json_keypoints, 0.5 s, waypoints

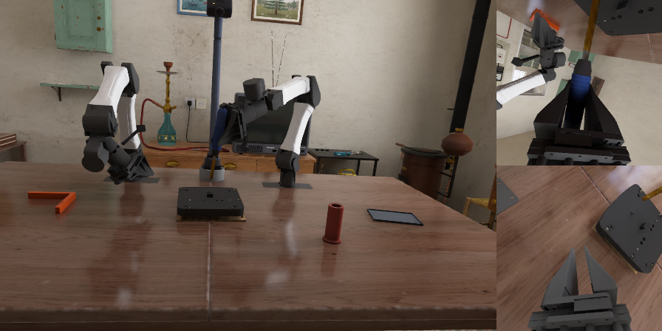R 270 -201 86, -32 58 -75, 52 77 38, 18. L 300 10 203, 51 -77 -37, 78 60 -17, 30. Camera 1360 -9 386, -97 11 -23, 10 99 7
{"right": {"points": [307.5, -270.1, 176.7, 259.7, -215.4, 79.3, 279.4, -186.0, 93.6]}, "left": {"points": [238.5, 103.4, 247.2, 319.7, 25.3, 198.8, 280.6, -4.6, 207.2]}}

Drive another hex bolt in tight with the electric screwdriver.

{"right": {"points": [307.7, -270.0, 176.7, 259.7, -215.4, 79.3, 279.4, -186.0, 93.6]}, "left": {"points": [201.6, 149.7, 236.2, 291.0, 79.5, 192.8, 261.4, 52.7, 193.6]}}
